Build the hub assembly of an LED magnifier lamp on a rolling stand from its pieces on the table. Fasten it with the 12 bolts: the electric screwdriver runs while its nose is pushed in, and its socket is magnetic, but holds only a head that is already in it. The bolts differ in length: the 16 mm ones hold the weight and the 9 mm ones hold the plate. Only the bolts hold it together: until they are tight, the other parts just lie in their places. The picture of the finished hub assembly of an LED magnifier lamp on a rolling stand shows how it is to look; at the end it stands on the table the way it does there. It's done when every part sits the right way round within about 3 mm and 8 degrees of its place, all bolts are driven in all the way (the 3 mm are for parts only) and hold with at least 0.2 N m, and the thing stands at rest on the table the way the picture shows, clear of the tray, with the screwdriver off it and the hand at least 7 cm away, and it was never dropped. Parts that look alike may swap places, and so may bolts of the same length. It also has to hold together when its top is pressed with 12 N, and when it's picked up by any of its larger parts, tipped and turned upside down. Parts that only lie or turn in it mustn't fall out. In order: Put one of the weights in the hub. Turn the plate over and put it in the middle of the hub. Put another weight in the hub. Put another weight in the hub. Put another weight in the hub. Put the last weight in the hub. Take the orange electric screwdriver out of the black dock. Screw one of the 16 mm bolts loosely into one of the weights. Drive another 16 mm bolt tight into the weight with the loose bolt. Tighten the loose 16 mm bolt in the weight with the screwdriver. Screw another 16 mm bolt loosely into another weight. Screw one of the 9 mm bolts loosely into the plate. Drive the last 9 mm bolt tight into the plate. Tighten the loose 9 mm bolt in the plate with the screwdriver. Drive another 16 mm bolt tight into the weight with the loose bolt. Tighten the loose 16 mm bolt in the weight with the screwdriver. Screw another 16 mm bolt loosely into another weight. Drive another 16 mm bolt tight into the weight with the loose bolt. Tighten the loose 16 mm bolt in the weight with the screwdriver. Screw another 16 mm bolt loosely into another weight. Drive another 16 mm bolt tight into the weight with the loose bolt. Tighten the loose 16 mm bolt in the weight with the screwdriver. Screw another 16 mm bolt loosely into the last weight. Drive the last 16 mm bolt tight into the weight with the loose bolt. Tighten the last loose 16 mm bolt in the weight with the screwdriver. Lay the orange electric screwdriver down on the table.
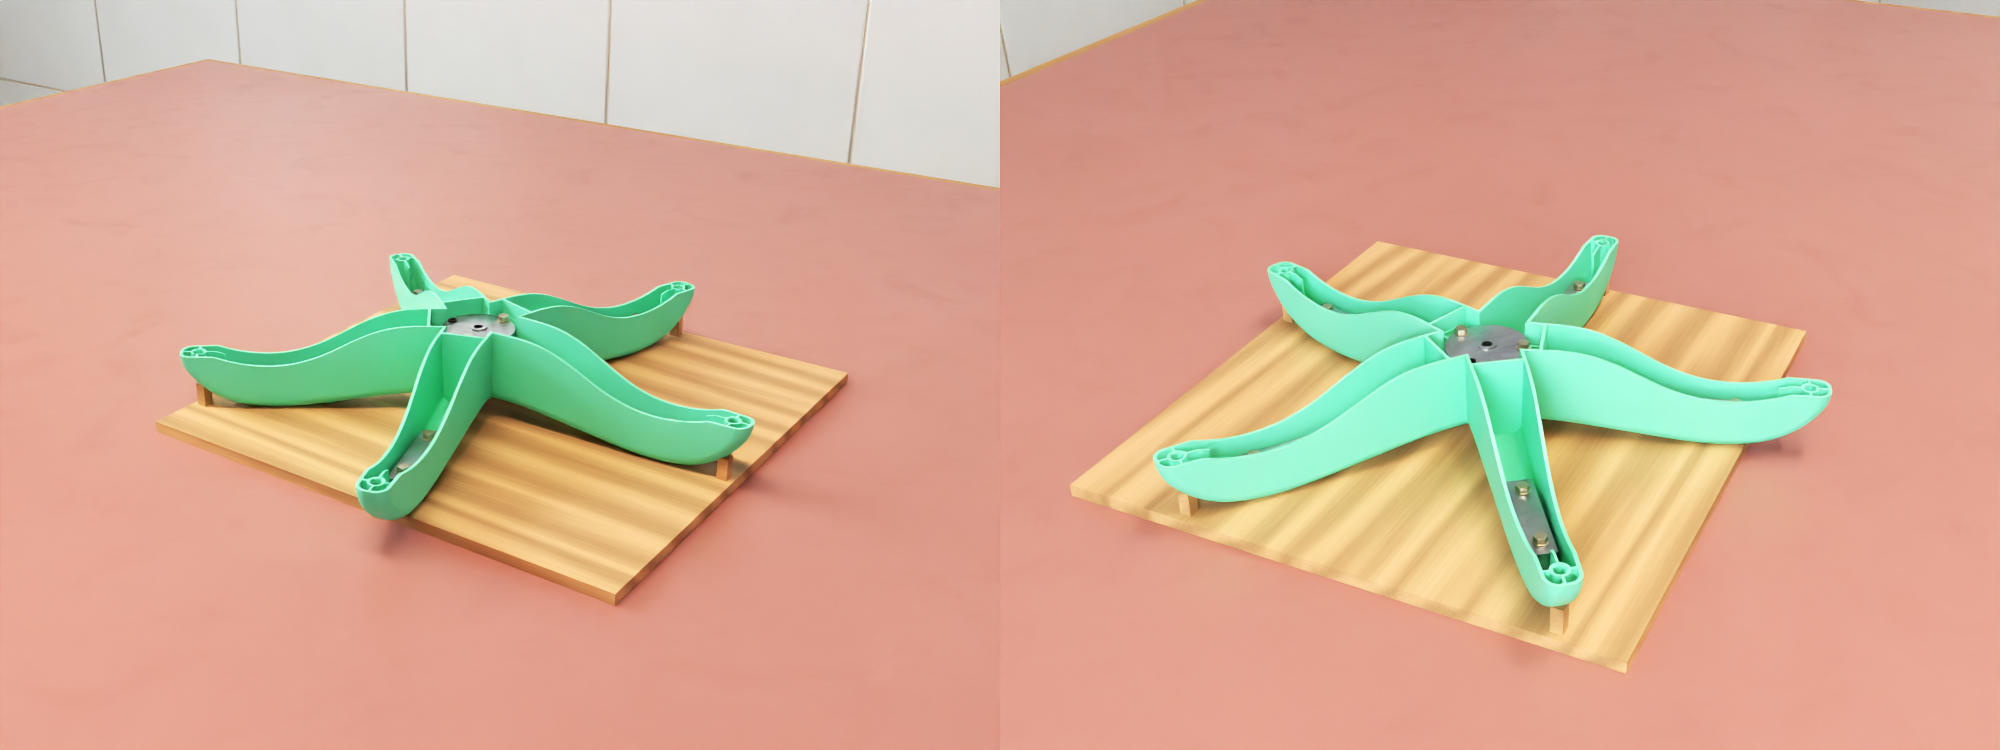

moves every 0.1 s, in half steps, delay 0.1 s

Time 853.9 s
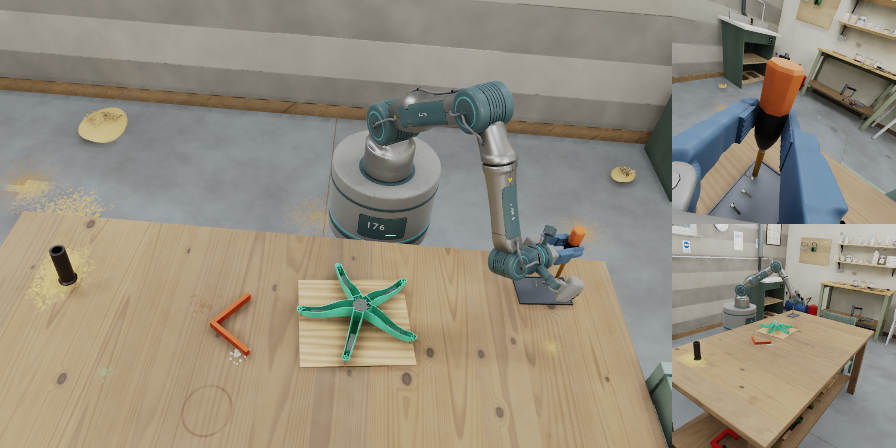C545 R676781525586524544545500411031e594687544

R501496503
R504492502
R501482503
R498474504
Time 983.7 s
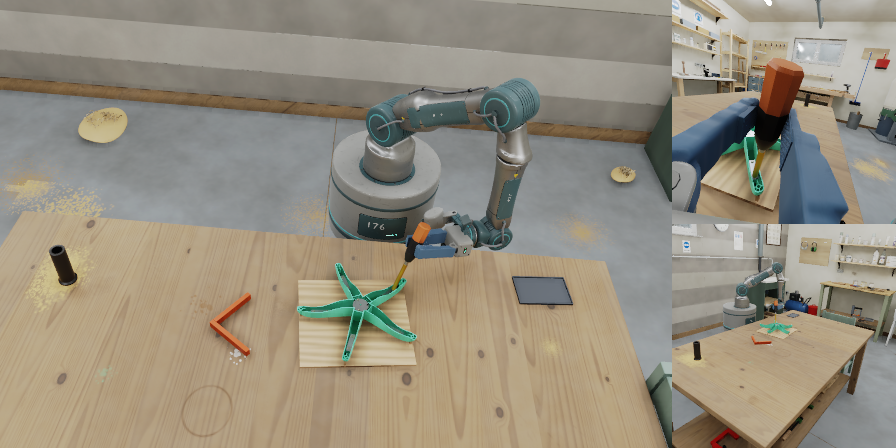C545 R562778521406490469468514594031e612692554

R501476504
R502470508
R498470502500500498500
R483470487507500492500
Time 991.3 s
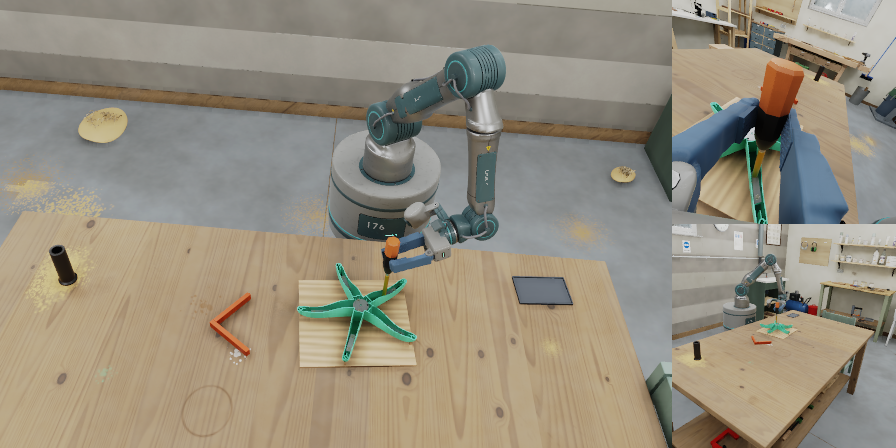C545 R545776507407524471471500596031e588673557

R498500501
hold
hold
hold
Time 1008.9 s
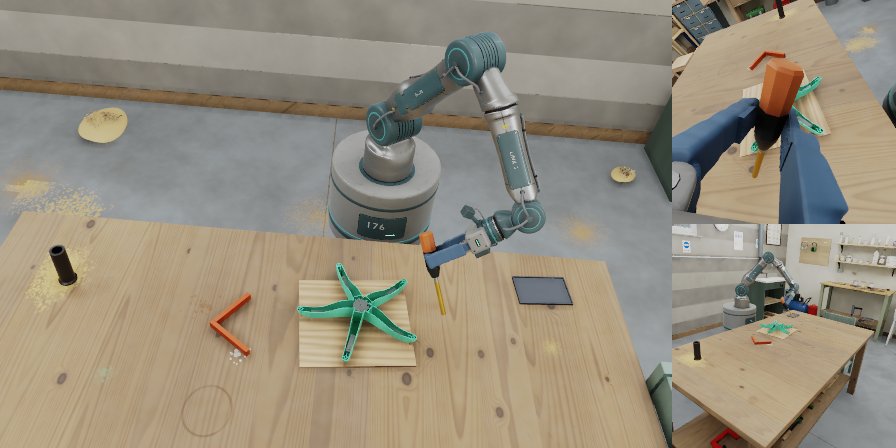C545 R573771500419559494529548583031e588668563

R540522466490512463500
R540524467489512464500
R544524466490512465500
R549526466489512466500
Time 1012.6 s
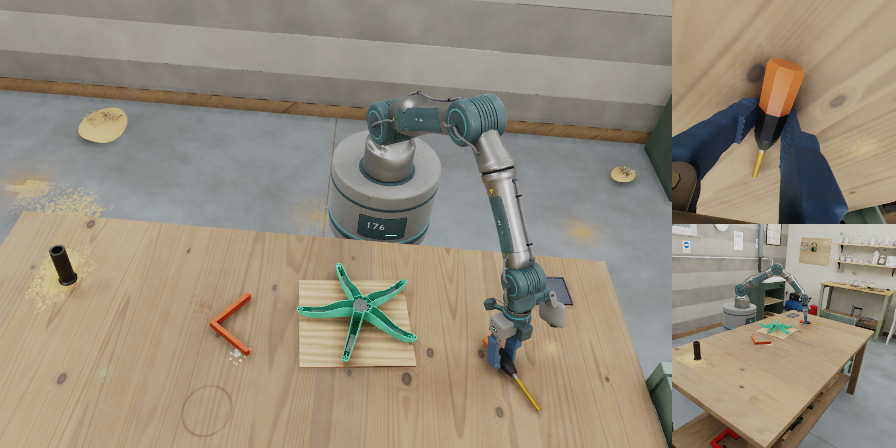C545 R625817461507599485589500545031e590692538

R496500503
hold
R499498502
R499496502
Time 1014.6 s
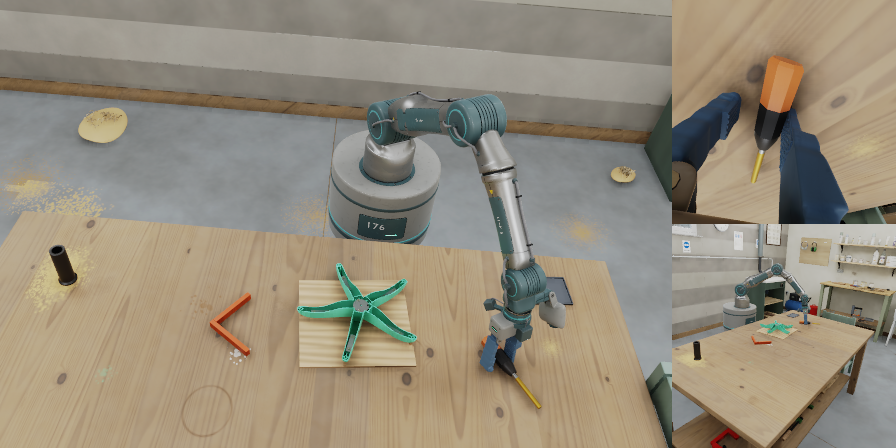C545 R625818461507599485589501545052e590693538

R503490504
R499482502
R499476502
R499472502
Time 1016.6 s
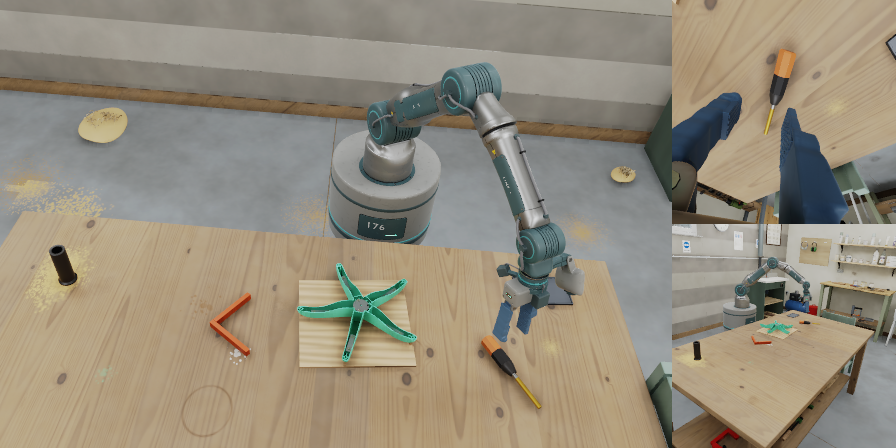C545 R626786462507599485589501545052e585679549

hold
hold
hold
hold
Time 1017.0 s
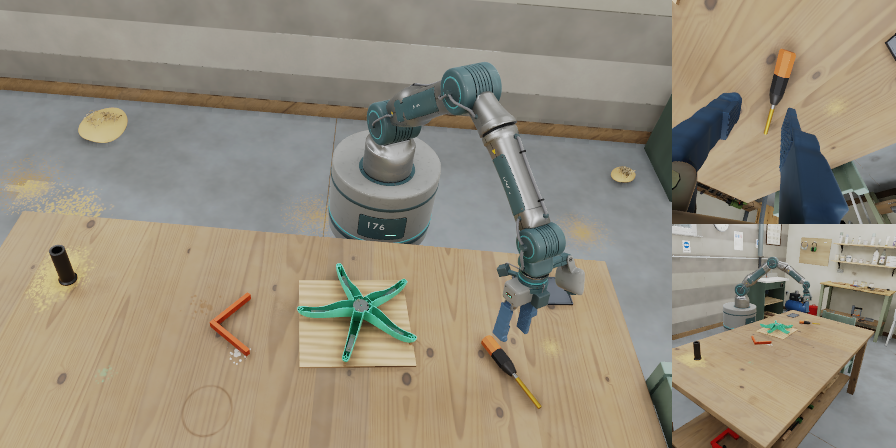C545 R626786462507599485589501545052e585679549

hold
hold
hold
hold
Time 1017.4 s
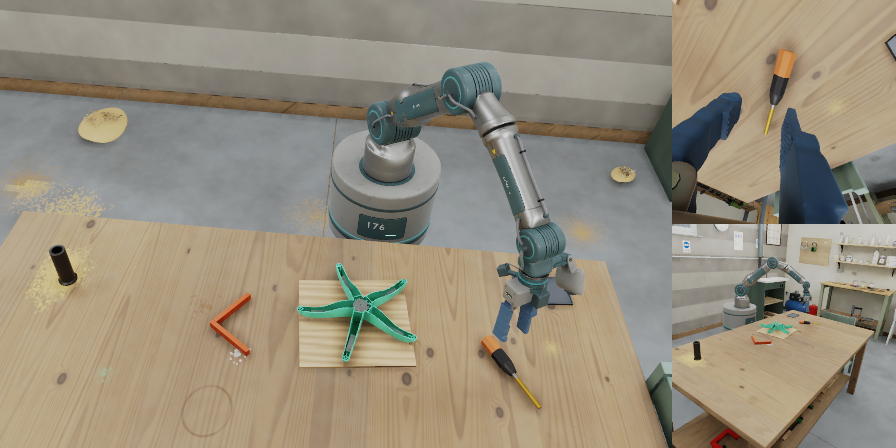C545 R626786462507599485589501545052e585679549

done
